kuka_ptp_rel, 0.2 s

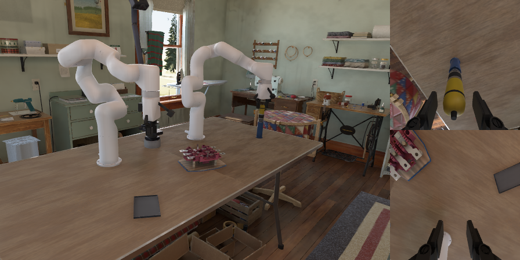R joints 19 -39 -5 150 -4 68 -13, 335 -267 990, 0 0 -100, 50 -87 1, 40. L joints -2 -4 -45 119 -6 65 -67, 347 677 993, -5 2 -100, -38 -92 0, 60. Camera 1310 -1024 1345, -66 70 -28, 72 69 3

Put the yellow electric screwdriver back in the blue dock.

L: PTP_REL {A1 0.06, A2 -1.06, A3 0.61, A4 -3.34, A5 -0.55, A6 4.17, A7 0.48}
